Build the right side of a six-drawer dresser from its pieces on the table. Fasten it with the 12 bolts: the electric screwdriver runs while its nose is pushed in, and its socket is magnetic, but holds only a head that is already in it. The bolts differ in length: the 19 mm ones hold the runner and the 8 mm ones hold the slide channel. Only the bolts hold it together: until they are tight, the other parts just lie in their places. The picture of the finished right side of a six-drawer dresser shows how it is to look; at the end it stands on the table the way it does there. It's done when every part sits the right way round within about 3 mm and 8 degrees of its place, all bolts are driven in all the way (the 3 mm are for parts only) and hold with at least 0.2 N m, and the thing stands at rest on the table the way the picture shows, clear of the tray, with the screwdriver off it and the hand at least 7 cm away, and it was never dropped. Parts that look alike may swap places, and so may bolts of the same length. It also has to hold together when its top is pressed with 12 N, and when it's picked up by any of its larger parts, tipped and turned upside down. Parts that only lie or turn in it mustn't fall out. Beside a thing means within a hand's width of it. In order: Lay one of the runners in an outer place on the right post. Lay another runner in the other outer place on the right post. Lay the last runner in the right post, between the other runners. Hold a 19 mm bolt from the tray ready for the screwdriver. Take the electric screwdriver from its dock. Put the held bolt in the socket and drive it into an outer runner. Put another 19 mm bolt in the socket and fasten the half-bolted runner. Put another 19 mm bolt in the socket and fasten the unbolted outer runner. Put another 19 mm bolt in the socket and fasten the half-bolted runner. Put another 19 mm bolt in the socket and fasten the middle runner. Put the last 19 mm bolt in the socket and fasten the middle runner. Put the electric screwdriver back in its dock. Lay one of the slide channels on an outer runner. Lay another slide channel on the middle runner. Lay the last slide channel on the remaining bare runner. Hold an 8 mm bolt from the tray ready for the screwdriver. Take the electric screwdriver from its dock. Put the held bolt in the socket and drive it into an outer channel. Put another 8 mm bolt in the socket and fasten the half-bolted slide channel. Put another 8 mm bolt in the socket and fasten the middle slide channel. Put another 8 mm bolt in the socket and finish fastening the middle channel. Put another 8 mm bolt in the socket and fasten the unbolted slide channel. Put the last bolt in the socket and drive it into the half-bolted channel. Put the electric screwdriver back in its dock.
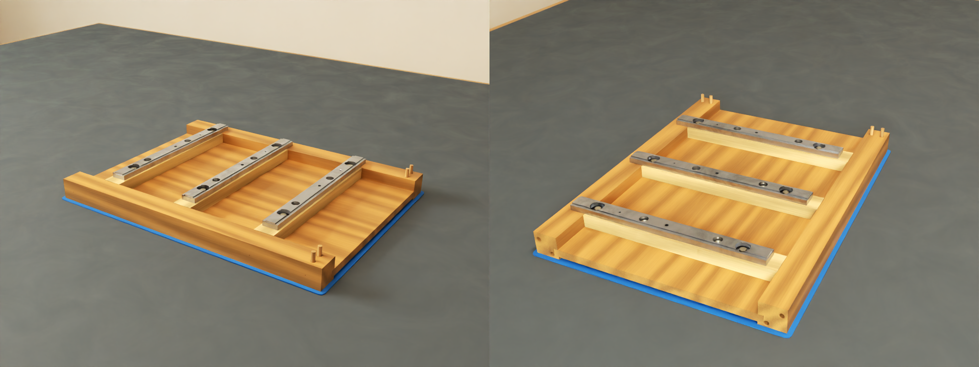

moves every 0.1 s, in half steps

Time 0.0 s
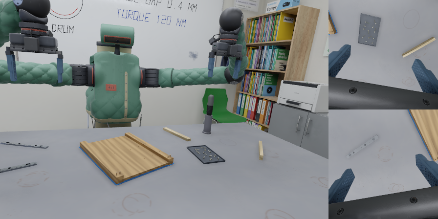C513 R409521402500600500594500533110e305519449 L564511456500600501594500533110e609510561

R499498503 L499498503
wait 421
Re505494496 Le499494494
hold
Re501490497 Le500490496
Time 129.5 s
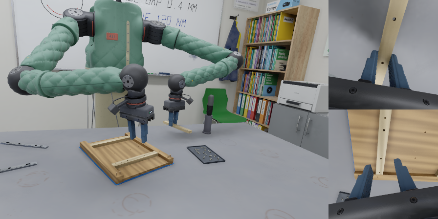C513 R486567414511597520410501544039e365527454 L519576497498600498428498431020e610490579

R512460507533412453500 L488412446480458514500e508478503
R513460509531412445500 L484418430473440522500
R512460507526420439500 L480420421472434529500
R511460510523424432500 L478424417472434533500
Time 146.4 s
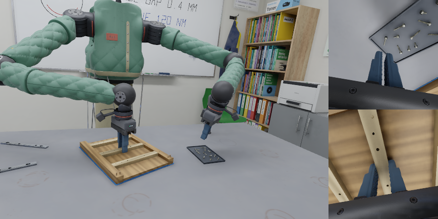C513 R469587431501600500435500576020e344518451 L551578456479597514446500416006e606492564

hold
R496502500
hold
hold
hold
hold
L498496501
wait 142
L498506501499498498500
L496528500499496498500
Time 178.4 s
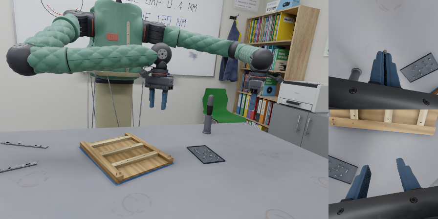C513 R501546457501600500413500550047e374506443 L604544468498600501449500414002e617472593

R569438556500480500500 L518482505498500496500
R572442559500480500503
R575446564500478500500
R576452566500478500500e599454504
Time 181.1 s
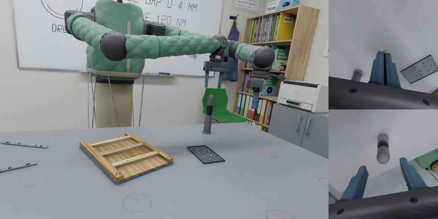C513 R567528510500600501400500493058e450487465 L606543468499600501449500414002e617471593

hold
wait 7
R498510505
R500530509
R500554509497500499500
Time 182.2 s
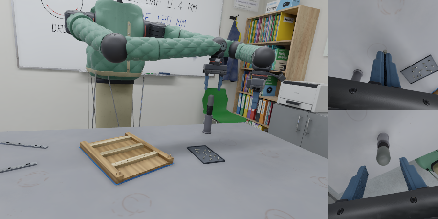C513 R568533511500600501400500493058e450488465 L606543468499600501449500414002e617471593

R498572505
R496576502
R496570500
R496556500
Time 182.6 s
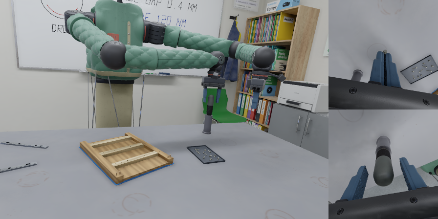C513 R568549511500600500400500493058e449496467 L606543468499600501449500414002e617471593

R496538502
R496522502
hold
hold
hold
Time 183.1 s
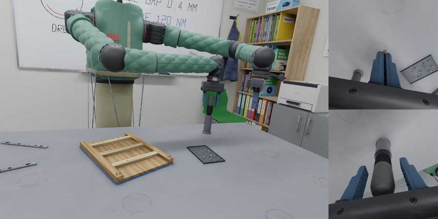C513 R568554511500600500400500493058e448498468 L606543468499600501449500414002e617471593

hold
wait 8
R498498501500500500460
R498498501500500500460
R496496502500500500460
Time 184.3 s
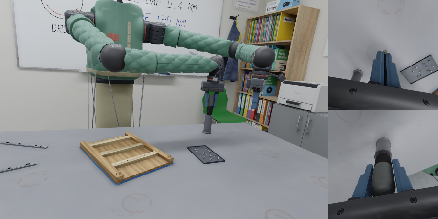C513 R568554511500600500400500493031e449498468 L606543468499600501449500414002e617471593

R496496502500500500468
hold
hold
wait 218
L491498500499492503500
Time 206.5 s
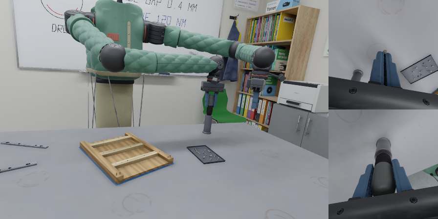C513 R568554511500600500400500493031e448498468 L606543468499600501450500414002e617471593

L475502494497470508500
R496486502 L458508487496444515500e495514480
R496460502e512492506 L441514479498426523500
R498428501 L435516475500416529500
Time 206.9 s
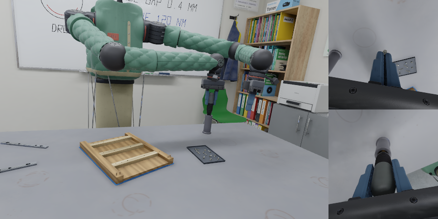C513 R567549511500600500400500493031e448497467 L597546464487599496491495401002e616473592

R498402501 L432518477504410531500e494526478
R498388501 L434514478508410531500
R498386501 L432516479514412533500
R494392492e513420485 L432518479517414536500
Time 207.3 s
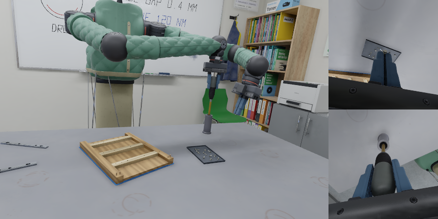C513 R568527511500600500400500493031e450487465 L583550459469594489554508416002e616477590

R481408469e493418472 L434518478520416537500e491528477
R465428441 L433516476524416537500
R452460419 L432516477530418539500
R445484409 L433518476533420542500
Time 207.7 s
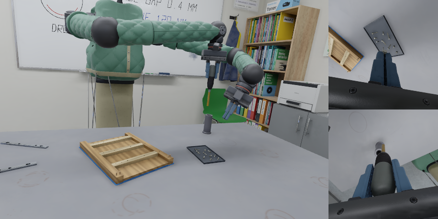C513 R560515497500600500400500493031e443475457 L569555454452586483585540465002e614482587

R442492406 L435516475536422543500e489530477
R443492408 L436516477539424544500
R444496409 L440510480541430545500
R444496409 L438510481545432547500
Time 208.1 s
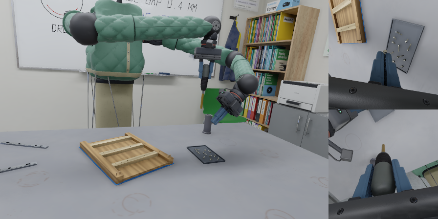C513 R548515477500600500400500493031e428474448 L557558449437574477569567527002e613488584

R445494413 L437512479547436548500e484532470
R446490410 L436514477552438548500
R445490409 L437514479554442549500
R443492408 L435516480557446550500
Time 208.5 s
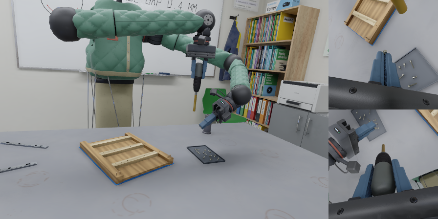C513 R537514457500600500400500493031e414473442 L543562444424559472521563575002e610493580

R444492409 L439512478560450551500e480538463
R447498412 L439510478562452550500
R454512427 L442508481562458550500
R465522446 L447510486555466547500
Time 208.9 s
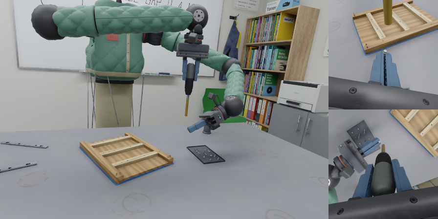C513 R527516439500600500400500493031e402472438 L531565440415542468475521595002e607500575

R479532470 L456508488544474537500
R491534491 L472504491530482526500e476542483
R496532502 L486500498514492511500
R497522504 L496498502504498503500
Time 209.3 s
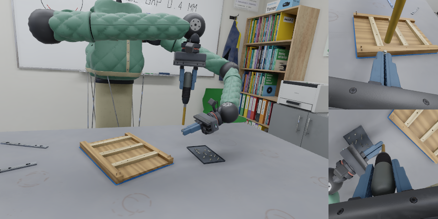C513 R526524437500600500400500493031e399476438 L526567438413535466464499593002e604505573

R496510502
hold
hold
hold
R497494504
